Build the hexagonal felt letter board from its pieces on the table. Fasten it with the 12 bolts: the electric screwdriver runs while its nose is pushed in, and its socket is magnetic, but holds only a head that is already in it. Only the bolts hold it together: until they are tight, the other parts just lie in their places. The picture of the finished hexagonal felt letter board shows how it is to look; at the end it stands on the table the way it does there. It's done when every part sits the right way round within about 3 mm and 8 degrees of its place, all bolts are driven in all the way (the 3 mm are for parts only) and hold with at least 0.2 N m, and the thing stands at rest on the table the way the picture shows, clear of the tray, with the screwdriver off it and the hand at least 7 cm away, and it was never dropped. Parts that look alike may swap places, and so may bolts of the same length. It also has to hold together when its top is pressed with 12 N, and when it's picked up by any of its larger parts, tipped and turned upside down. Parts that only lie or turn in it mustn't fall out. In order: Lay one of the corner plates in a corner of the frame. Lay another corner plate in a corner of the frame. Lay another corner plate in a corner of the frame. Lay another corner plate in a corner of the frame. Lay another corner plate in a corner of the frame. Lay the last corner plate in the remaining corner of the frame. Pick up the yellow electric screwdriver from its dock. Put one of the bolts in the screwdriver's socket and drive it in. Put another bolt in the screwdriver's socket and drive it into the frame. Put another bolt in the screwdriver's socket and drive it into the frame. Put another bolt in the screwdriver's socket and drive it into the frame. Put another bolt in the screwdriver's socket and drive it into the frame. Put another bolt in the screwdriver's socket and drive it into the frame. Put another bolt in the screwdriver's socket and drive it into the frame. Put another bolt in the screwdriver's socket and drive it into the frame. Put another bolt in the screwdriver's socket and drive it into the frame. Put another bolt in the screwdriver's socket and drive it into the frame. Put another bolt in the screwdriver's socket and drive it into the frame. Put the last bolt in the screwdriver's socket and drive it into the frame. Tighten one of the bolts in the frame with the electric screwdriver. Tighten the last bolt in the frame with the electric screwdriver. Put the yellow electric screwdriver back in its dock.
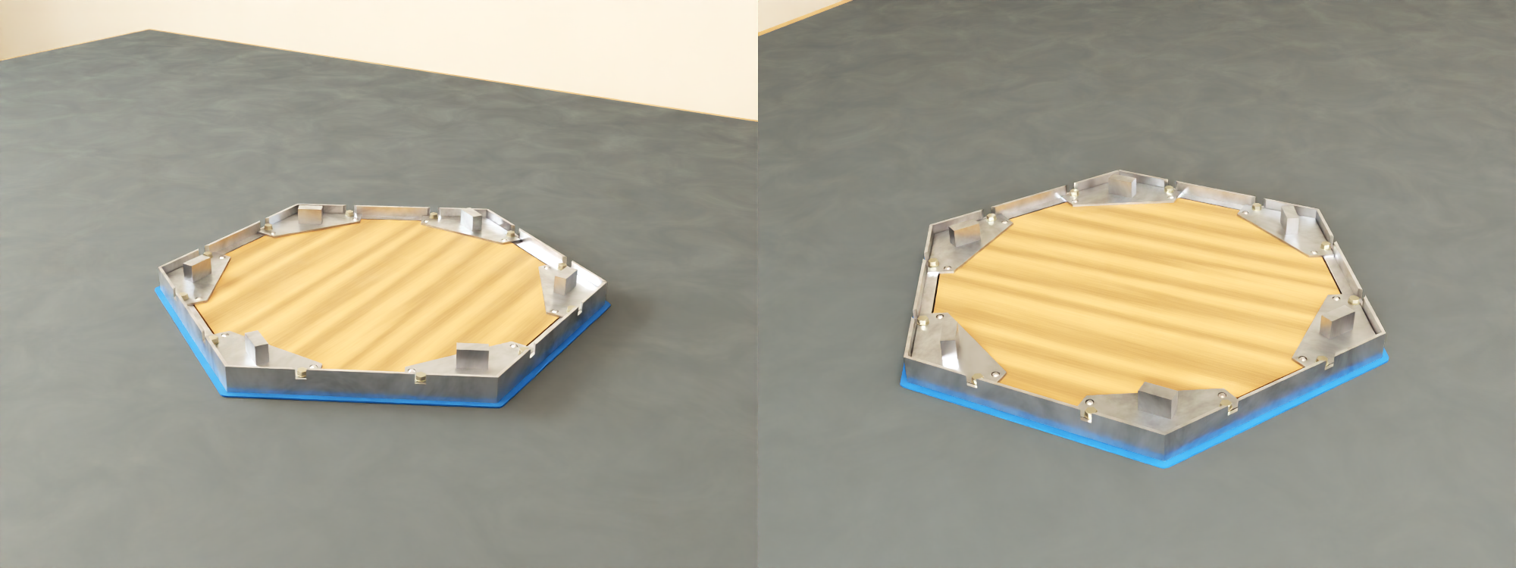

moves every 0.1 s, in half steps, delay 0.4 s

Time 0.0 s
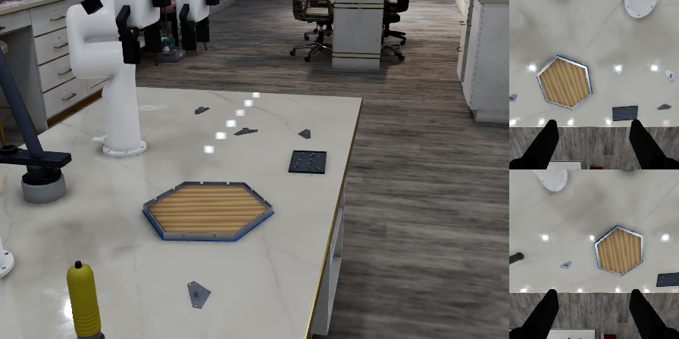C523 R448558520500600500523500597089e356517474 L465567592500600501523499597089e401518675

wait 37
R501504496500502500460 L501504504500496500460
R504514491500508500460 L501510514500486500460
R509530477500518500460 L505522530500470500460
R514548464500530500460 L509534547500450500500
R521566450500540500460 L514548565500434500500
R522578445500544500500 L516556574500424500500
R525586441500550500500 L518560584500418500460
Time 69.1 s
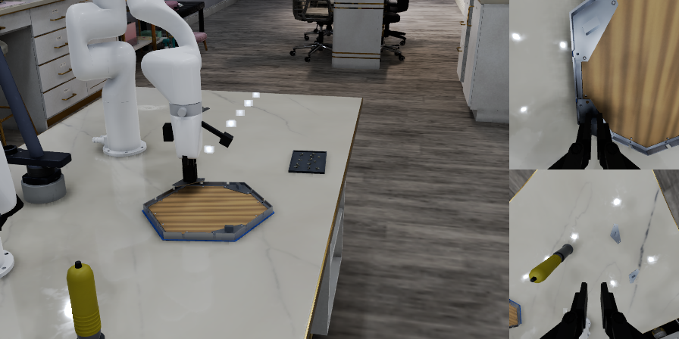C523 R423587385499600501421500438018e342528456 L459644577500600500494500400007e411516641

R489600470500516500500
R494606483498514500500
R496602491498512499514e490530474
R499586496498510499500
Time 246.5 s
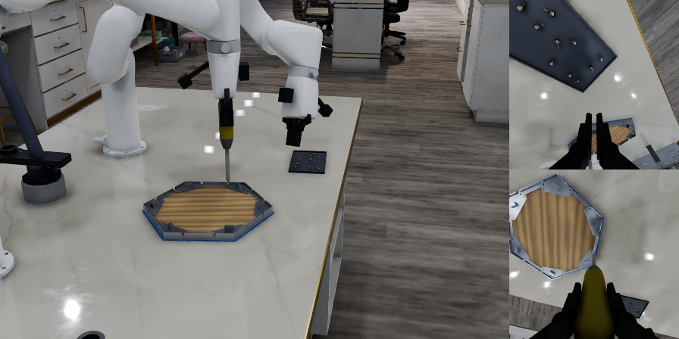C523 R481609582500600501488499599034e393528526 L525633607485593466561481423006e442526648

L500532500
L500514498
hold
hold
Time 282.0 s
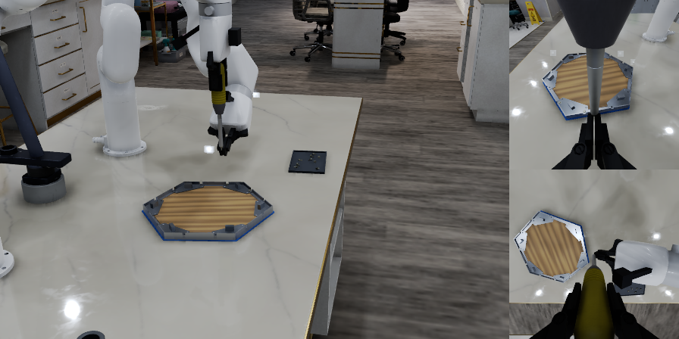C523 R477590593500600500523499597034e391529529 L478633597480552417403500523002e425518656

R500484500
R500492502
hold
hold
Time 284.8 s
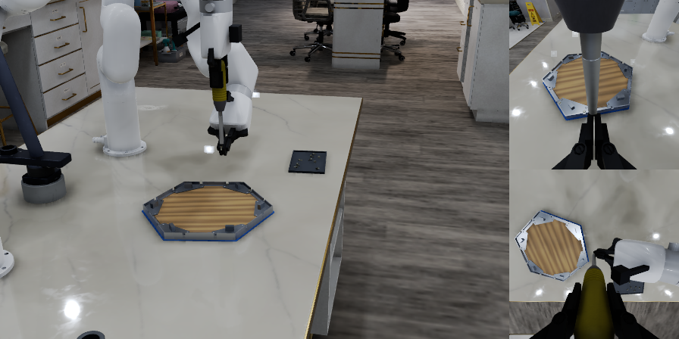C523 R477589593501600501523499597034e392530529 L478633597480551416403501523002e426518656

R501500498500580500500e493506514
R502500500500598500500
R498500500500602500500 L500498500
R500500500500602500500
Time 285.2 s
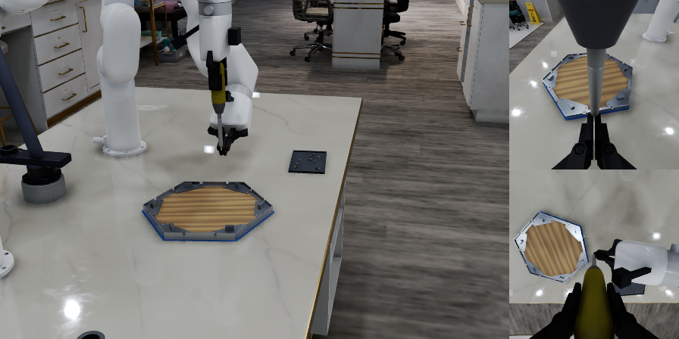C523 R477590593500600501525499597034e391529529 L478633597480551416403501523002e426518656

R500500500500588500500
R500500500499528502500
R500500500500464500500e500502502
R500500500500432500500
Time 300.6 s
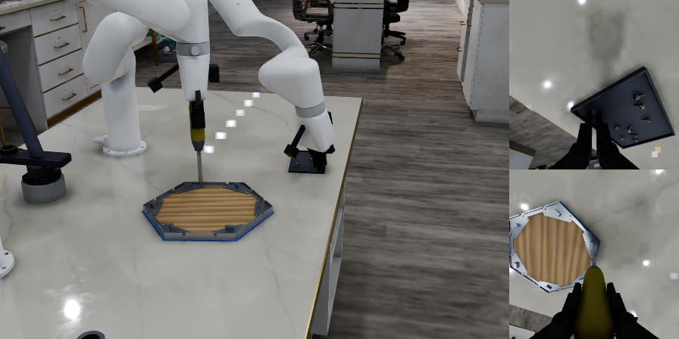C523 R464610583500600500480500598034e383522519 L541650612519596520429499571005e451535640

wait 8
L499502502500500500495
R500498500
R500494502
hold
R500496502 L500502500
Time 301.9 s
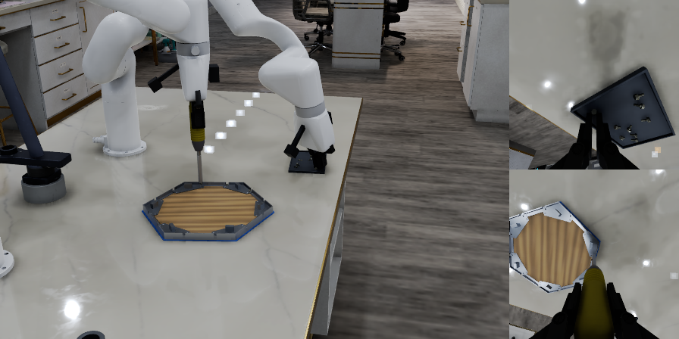C523 R464610583500600500480500598034e383522519 L541650612519596520429499571005e451535640

hold
R498500500
hold
R500500500
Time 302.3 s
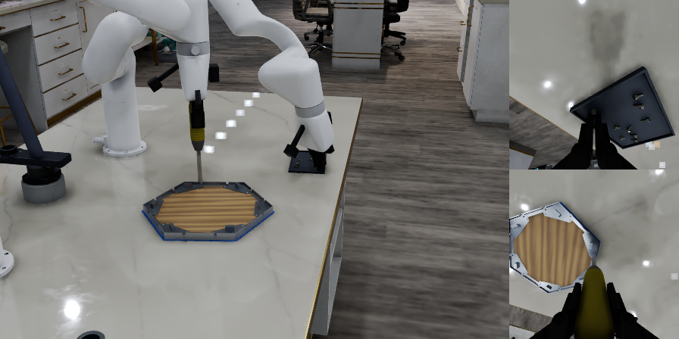C523 R464610583500600500480500598034e383522520 L541650612519596520429499571002e451535640

hold
hold
hold
hold
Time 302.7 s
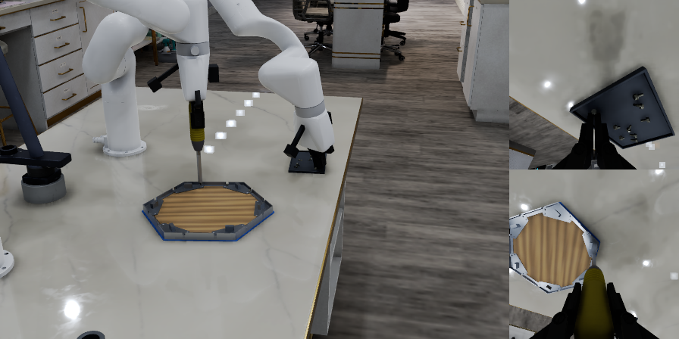C523 R464610583500600500480500598034e383522519 L541650612519596520429499571002e451535640

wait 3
L500500500
R500502500 L500492500
R500504500 L500476500
R500504500 L502448500498498500500
R500502500 L496428499494498501500
R500502500 L467430500477492506500
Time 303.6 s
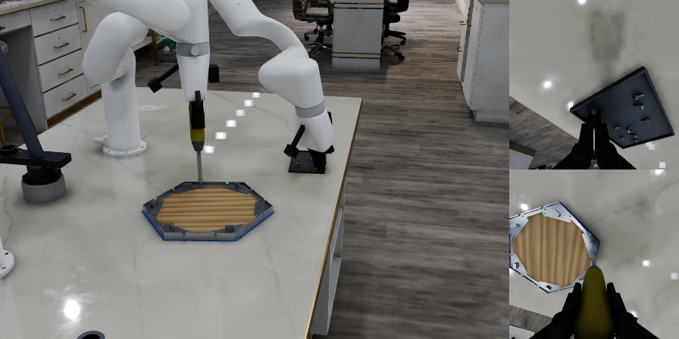C523 R464610583500600501480500598034e383522520 L541650612519596520429499571002e451535640

L433450502460486514500
L411474505447480519500
L402492501438478523500
L396504505435476528500
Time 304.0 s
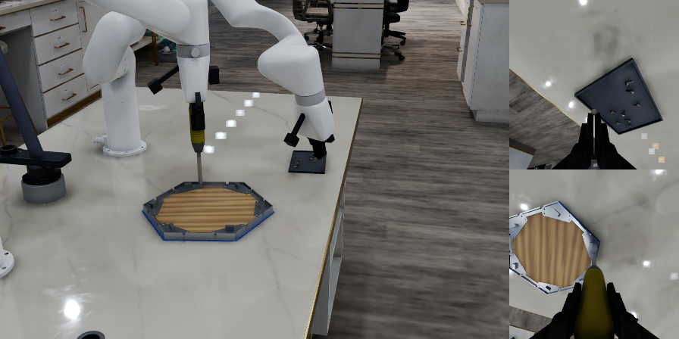C523 R464611583500600500480500598034e383522520 L540641612518597518429500570002e447531642

L401500506437476530500
L398500502438478534500
L398498502439480537500
L403498501443482536500
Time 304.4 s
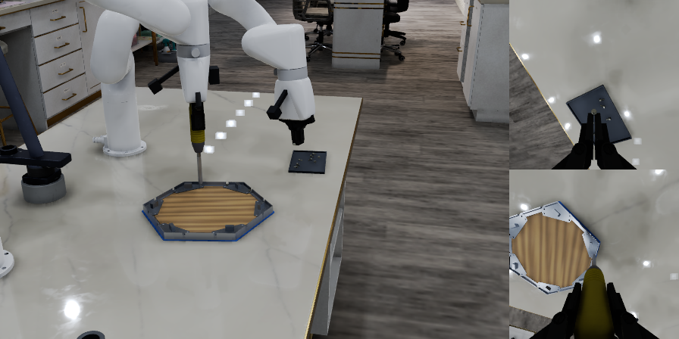C523 R464611583500600501480499598034e383522520 L520634612504598480418515555002e431520653

L411498499448486533500
L424500502456488531500
L443500503465492525500
L460500504476496518500
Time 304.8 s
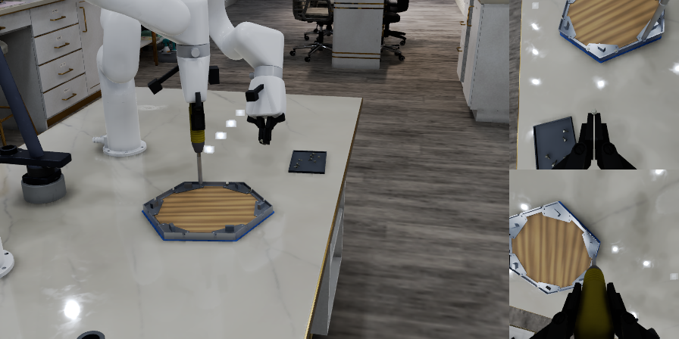C523 R464611583500600500480500598034e383522520 L499633613489579440407513534002e424518657

L474502502484498512500
L487500499
hold
hold
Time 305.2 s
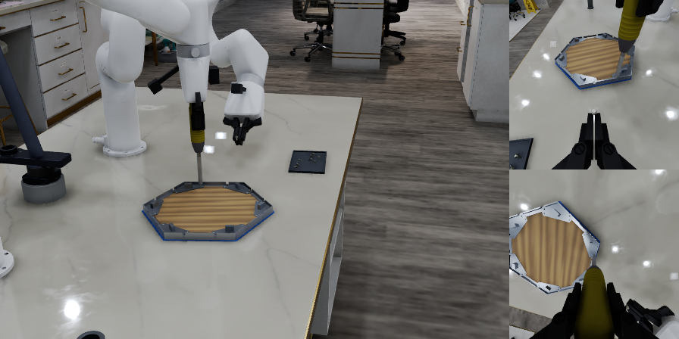C523 R464611583500600500480500598034e383522520 L485633614482556419403503524002e426519661

hold
hold
hold
R500504500
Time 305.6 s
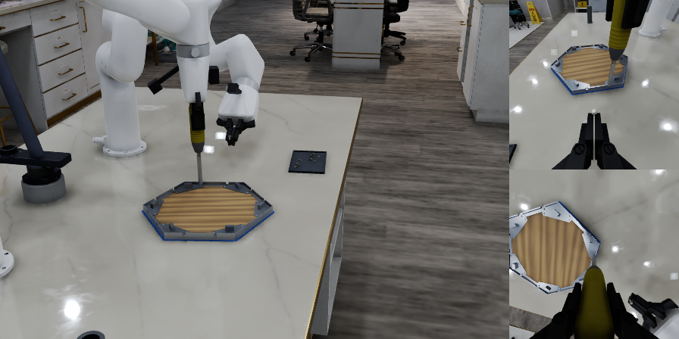C523 R464611583500600500480500598034e383522520 L482633614480552417403500523002e427519662

R500506500498498500500
R500510500
R500512500
R500512498
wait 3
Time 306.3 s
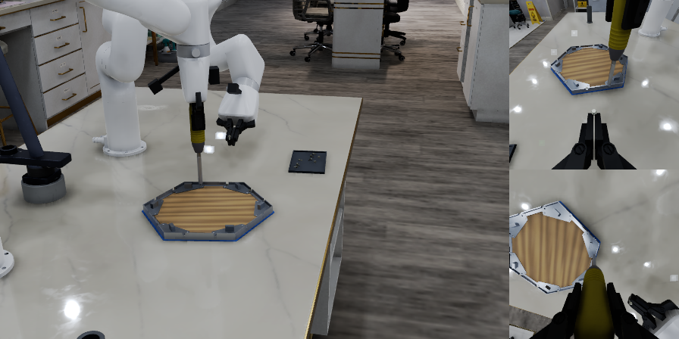C523 R464611583500600500479500598034e383522520 L482633614480552417403500523002e427519662

hold
hold
hold
hold
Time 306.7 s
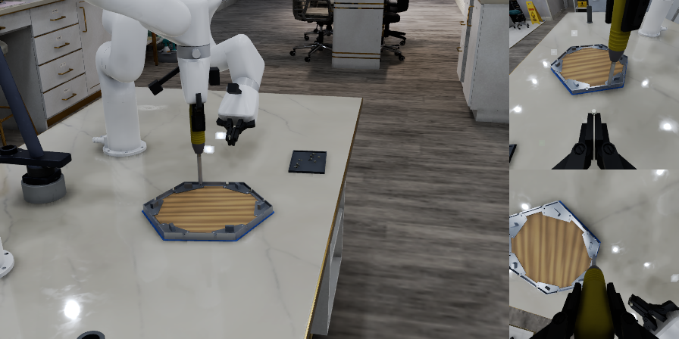C523 R464612583500600500479500598034e383522520 L482633614480552417403500523002e427519662

hold
R498510499
hold
R500508498
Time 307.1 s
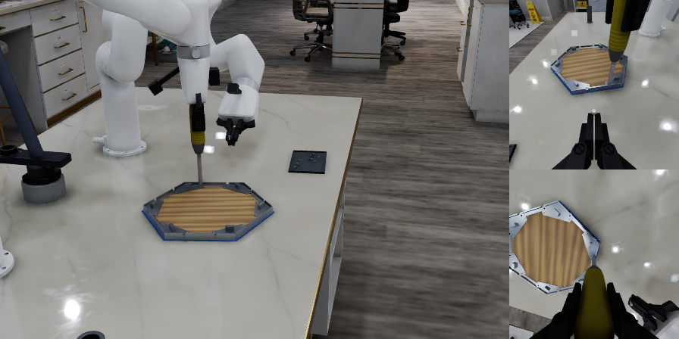C523 R464612583500600500479500598034e383522520 L482633614480552417403500523002e427519662

hold
R501510498
R500510498
hold
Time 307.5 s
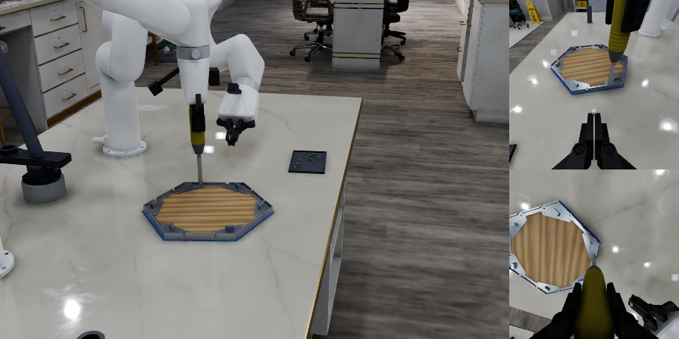C523 R464612583500600500479500598034e383522520 L482633614480552417403500523002e427519662

hold
hold
hold
R497508497
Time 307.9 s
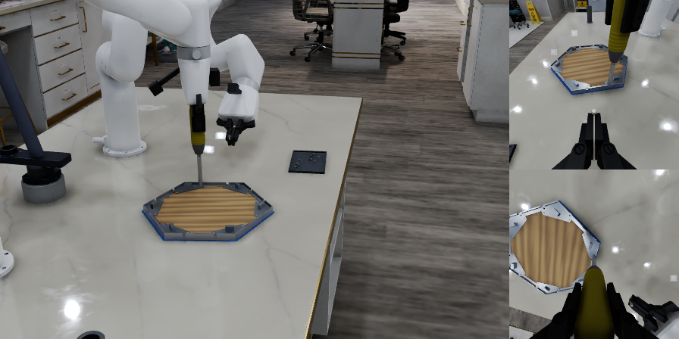C523 R464612583500600500479500598034e383522521 L482633614480552417403500523002e427519662

hold
R500508498
hold
hold
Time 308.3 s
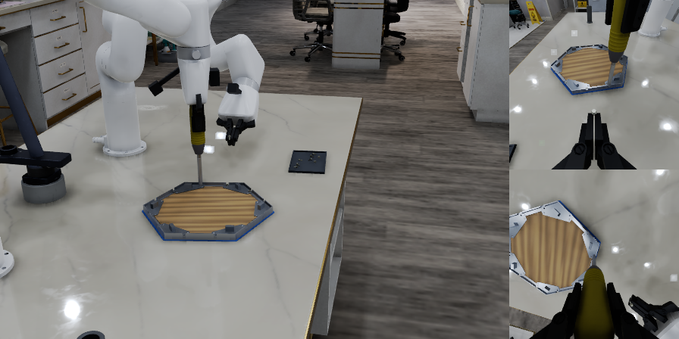C523 R464612583500600500479500598034e383522520 L482633614480552417403500523002e427519662

hold
R500506500
R500500500
R498494499502502500500
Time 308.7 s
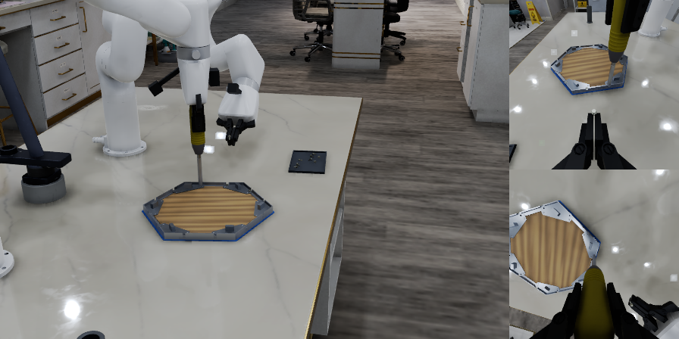C523 R464612583500600500479500598034e383522520 L482633614480552417403500523002e427519662

R498494499
R500498500500500500500
hold
R500498502
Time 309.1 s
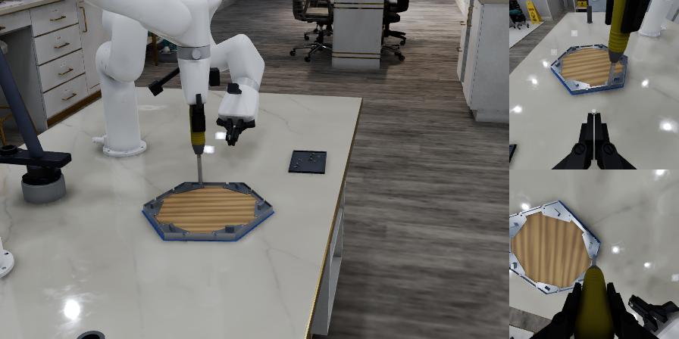C523 R464612583500600500479500598034e383522520 L482633614480552417403500523002e427519662

hold
hold
R500498500
hold
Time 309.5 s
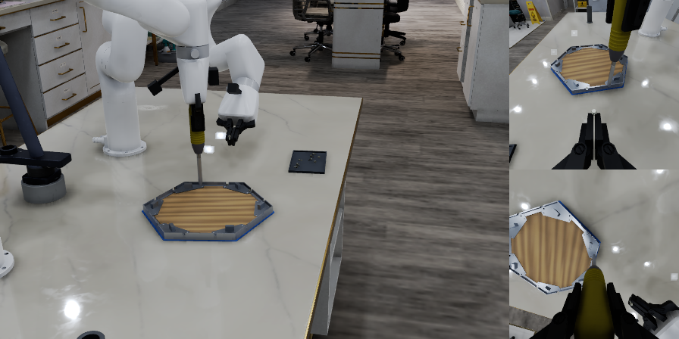C523 R464612583500600500480500598034e383522520 L482633614480552417403500523002e427519662

R500498500502502500500
R500498500500536500500
R500496502500578500500
R499496502500604500500
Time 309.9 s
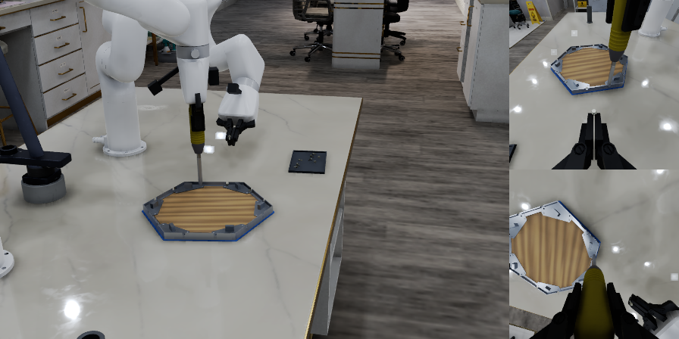C523 R464612583500600500480500598034e383522520 L482633614480552417403500523002e427519662

R500496500502610501500e492502510
R500496500502610501500
R500496500500610502500
R499496502500606500500
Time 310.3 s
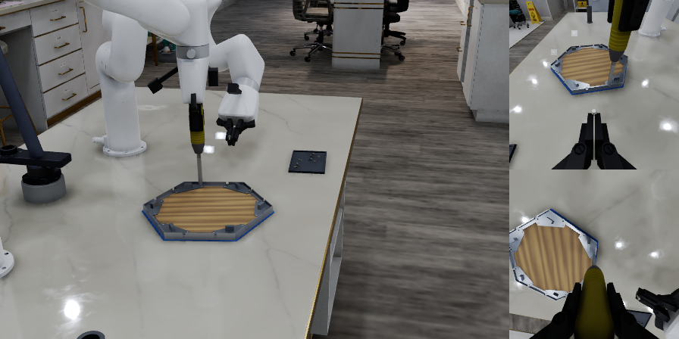C523 R464612583501600500507500600034e383522520 L482633614480552417403500523002e427519662

R498496500502606501500e490502509
R498496500502606501500
R499496502500610500500
R499496502500608502500
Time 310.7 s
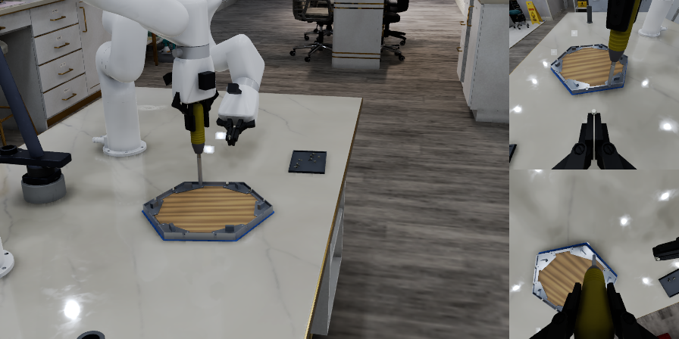C523 R464612584501600499577500563034e381522522 L482633614480552417403500523002e427519662

R498496500502610501500e488504511
R498496500502610501500
R497496505500608500500
R499496502500608502500
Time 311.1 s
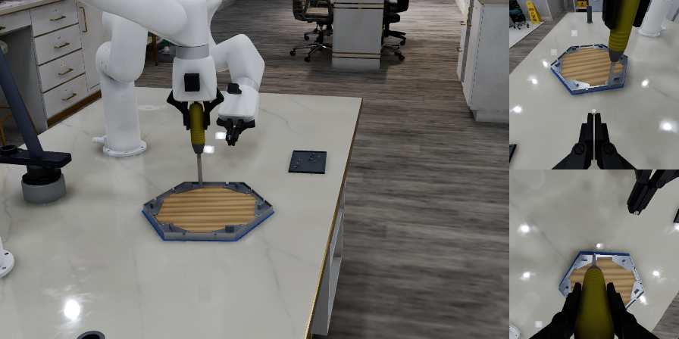C523 R465612583501600499599499490034e379523524 L482633614480552417403500523002e427519662

R499496502502606501500e486508518
R499496502502608501500
R497496505500608500500
R497496503500606502500
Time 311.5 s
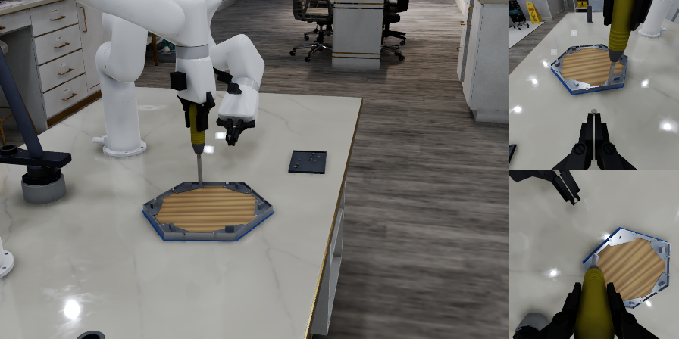C523 R465612583501600499560498420034e377524527 L482633614480552417403500523002e427519662

R499496502502610501500e483512523
R499496502502608501500
R500496502502608501500
R500496502502610501500e482520529
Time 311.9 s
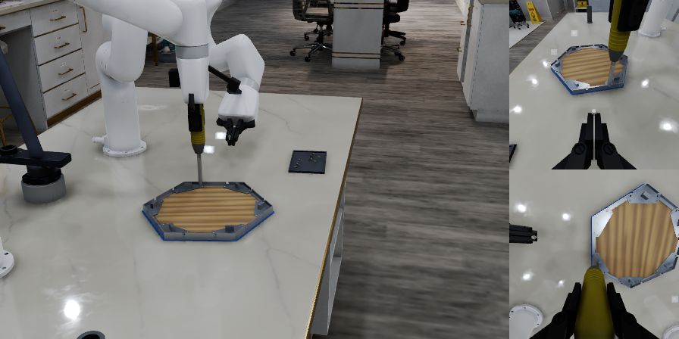C523 R464612583500600499485499401034e374526531 L482633614480552417403500523002e427519662

R499496504500606502500
R497496505500606500500
R499498504500606500500
R500500502502574501500
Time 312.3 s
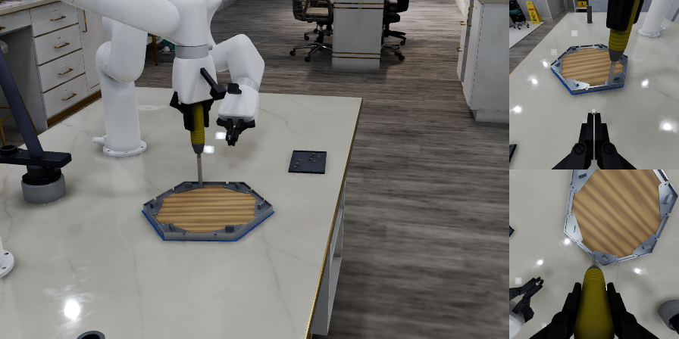C523 R464612582500600499418500443034e371528536 L482633614480552417403500523002e427519662

R500502502502528501500
R500510502
R500518502
R498508500
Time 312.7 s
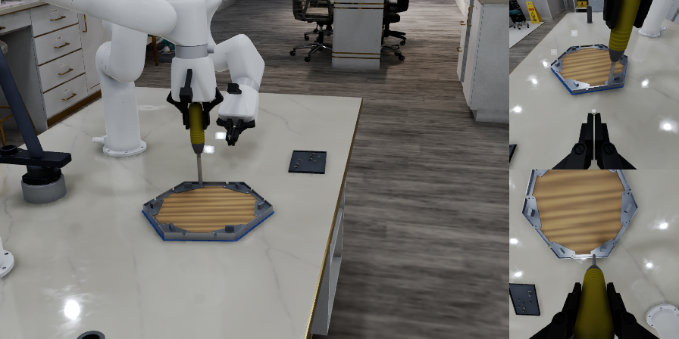C523 R464612583500600499402500519034e367533542 L482633614480552417403500523002e427519662

R496494499
R498492499
R500496500
hold
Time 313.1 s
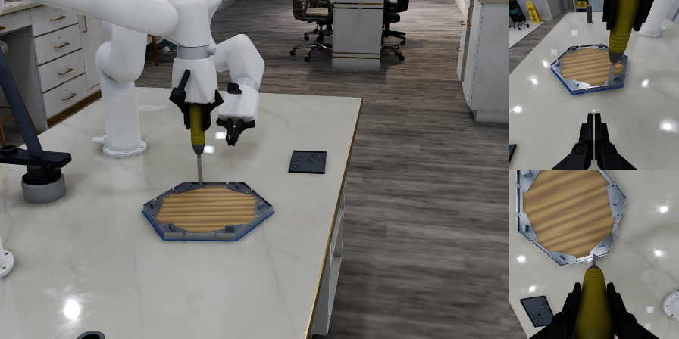C523 R464612583499600499405500532034e367535544 L482633614480552417403500523002e427519662

hold
hold
hold
hold
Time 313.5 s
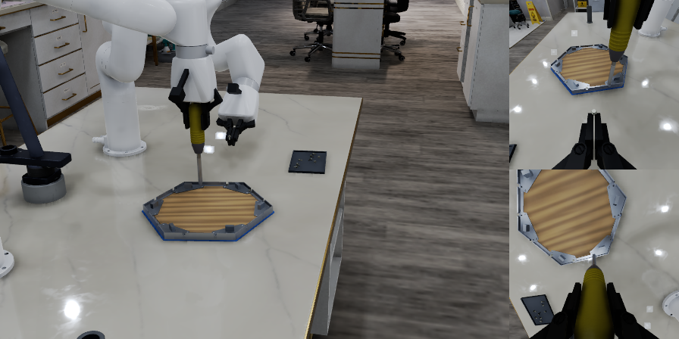C523 R464612583500600500405500531034e367534543 L482633614480552417403500523002e427519662

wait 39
R498494500
R498490500
R500484500500496502500
R500484500500486502500
R500486498500466502500
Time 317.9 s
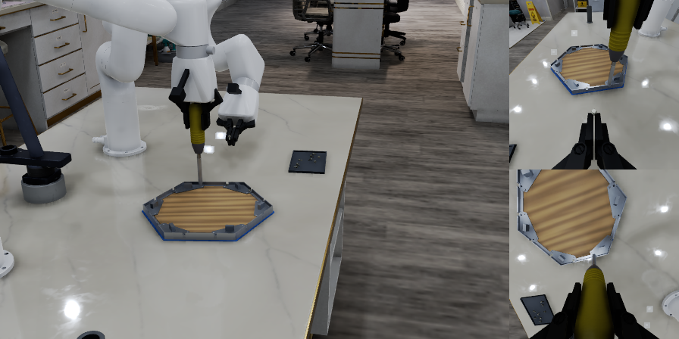C523 R464612583500600500405500531034e367534543 L482633614480552417403500523002e427519662

R498484500500442500500e504486485
R500480500502420500500
R499482502500406500500
R504480499500398498500
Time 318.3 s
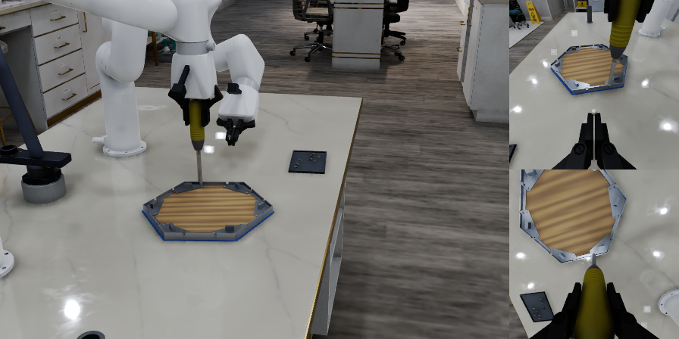C523 R464609583499600500403500524034e367532541 L482633614480552417403500523002e427519662

R500478502500396500500e516482471
R502478500500396500500
R504478499500396500500
R506478501500394500500
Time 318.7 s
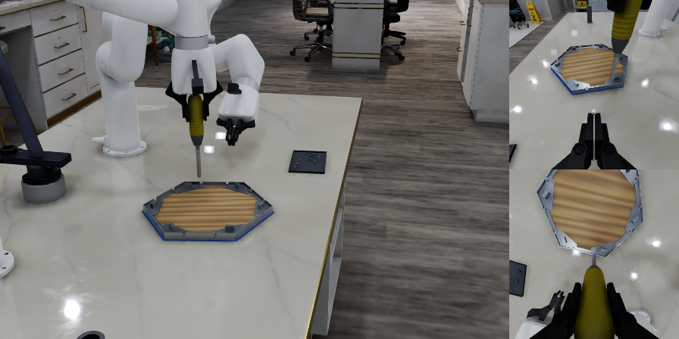C523 R464606583499600500404499472034e369529537 L482633614480552417403500523002e427519662

R509480502500396500500e517494484
R513480501500396500500
R514480499500396502500
R516478500502394501500
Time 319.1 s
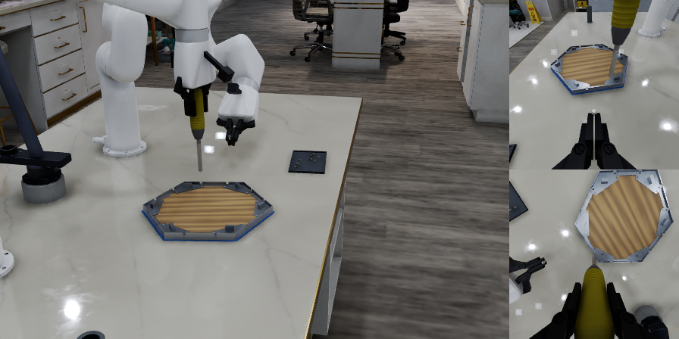C523 R465601583500600499460499408034e374525529 L482633614480552417403500523002e427519662

R513480503500392500500e515500494
R511480503500396500500
R514478505500394500500
R515480501500396500500
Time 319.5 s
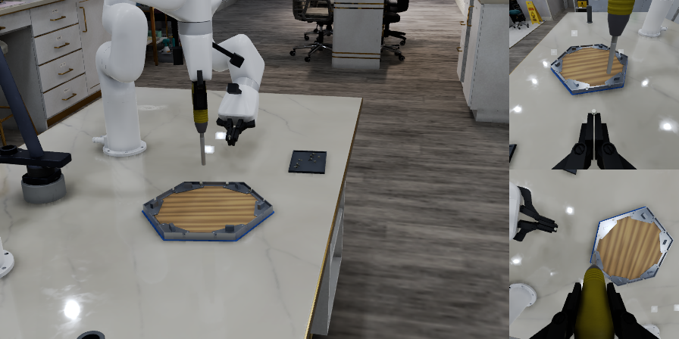C523 R467598584500600499526499404034e377524527 L482633614480552417403500523002e427519662

R511480503502394500500e512502497
R509480504500394500500 L499500496
R513480501500396500500 L495500487
R513478501500396500500 L490500467
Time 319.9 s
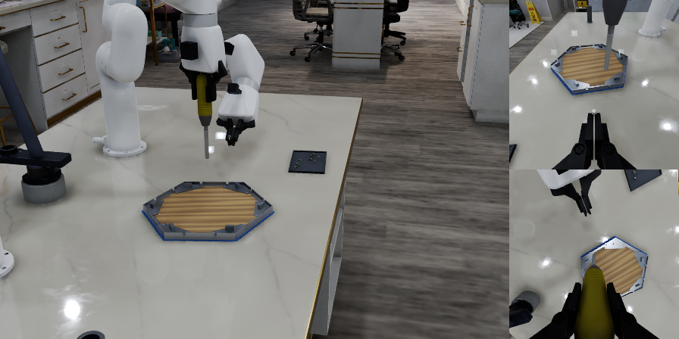C523 R471594584500600499591500459034e382524526 L482633614480552417403500523002e427519662

R513480501500396500500 L485498446
R513480503500394500500 L484498436
R511484503500400502500e513506503 L486500442500498500500
R512492514500418502500 L487500456
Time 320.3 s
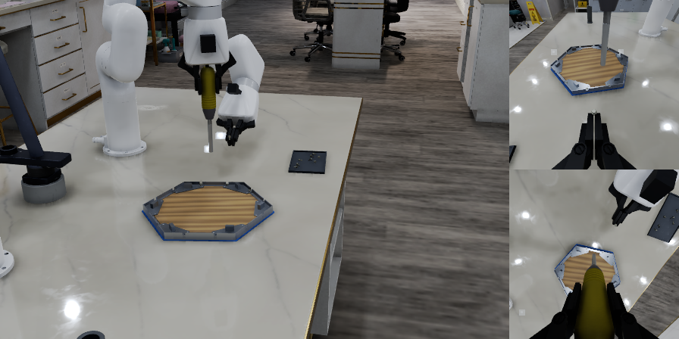C523 R472590585500600499596500527034e384525525 L482633613480552417403500523002e427519662

R511502530500442500500 L491498471
R509510537500466500500 L496498484
R505510530500486500500
R508504515
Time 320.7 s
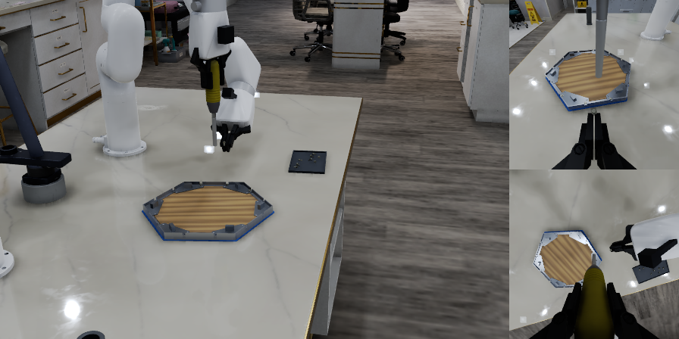C523 R475586586500600500551500586034e387525525 L479633601480552417403500523002e426518658

R504500507
hold
hold
hold
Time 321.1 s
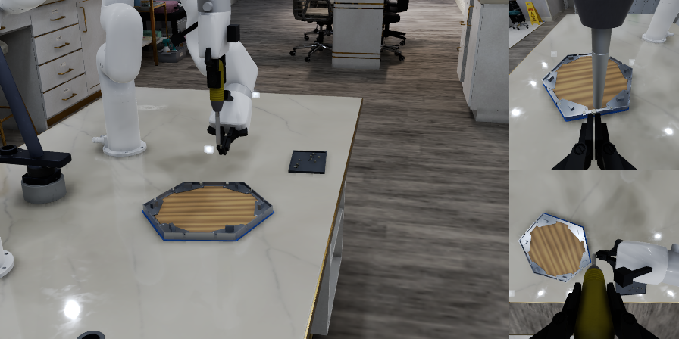C523 R476588592500600500524500597034e391529529 L478633596480551417403500523002e425518656

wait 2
R500498500500498500500
hold
R501498498
R503498495
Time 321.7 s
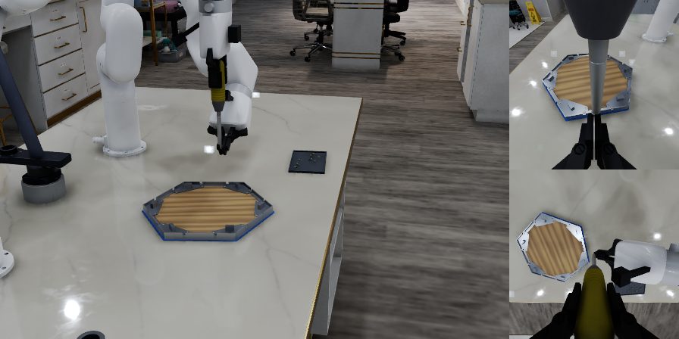C523 R477588593500600500524500597034e392530529 L478633597480551417403500523002e425518657

hold
R502500500
R500502502
R500502502500508500500
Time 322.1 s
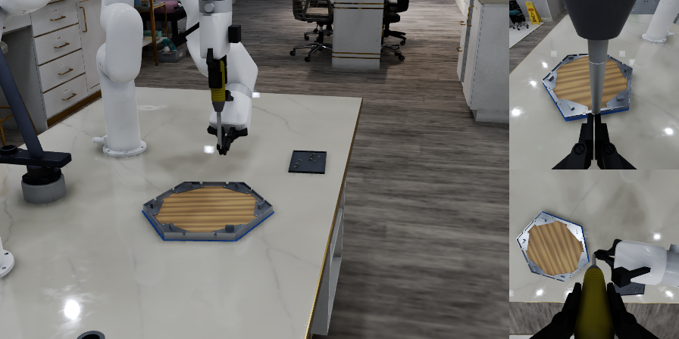C523 R477588593500600500523500597034e392530529 L478633597480551417403500523002e425518657

R500500500500544500500
R501500498500580500500
R501498496500598500500e488502511
R499498496500604500500
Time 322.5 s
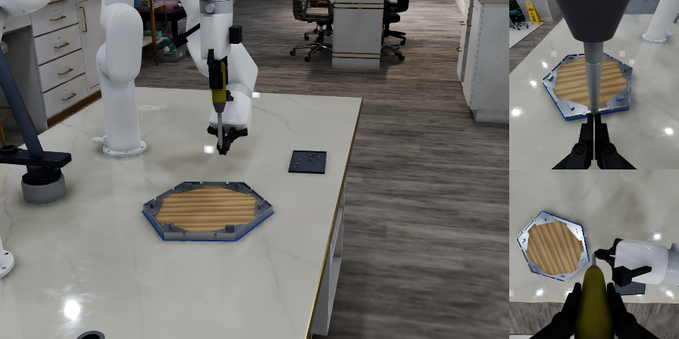C523 R477589593500600500523500597034e392530529 L478633597480552417403500523002e425518657

R498500499498604500500
R500500498498592500500
R500500498498528500500
R500498500498462499500
